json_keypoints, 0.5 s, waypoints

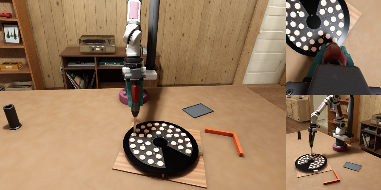R 354 -35 176, 25 4 -97, 14 -99 0, 32. Camera 951 -117 520, -88 16 -46, 16 99 4
{"arm": {"points": [323.6, -39.6, 291.5, 350.3, -9.4, 175.6, 357.7, -60.8, 175.5]}}

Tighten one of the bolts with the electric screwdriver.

{"arm": {"points": [323.7, -39.5, 289.1, 351.1, -15.4, 173.1, 356.8, -54.8, 173.1]}}
